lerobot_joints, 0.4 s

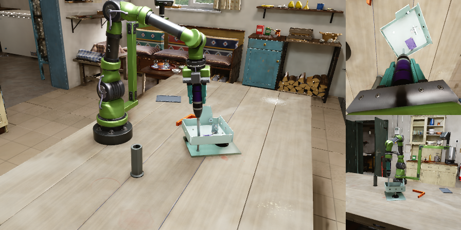R joints 17 4 20 105 -19 78 54, 367 29 993, 9 6 -99, 96 27 10, 38. Camera 668 -895 1361, -36 84 -41, 91 41 4
{"j1.pos": 17.0, "j2.pos": 3.5, "j3.pos": 20.1, "j4.pos": 105.5, "j5.pos": -19.4, "j6.pos": 78.1, "j7.pos": 54.5, "grip.pos": 40}

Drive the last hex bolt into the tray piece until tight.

{"j1.pos": 19.7, "j2.pos": 9.4, "j3.pos": 27.6, "j4.pos": 99.1, "j5.pos": -28.1, "j6.pos": 85.1, "j7.pos": 58.5, "grip.pos": 29}
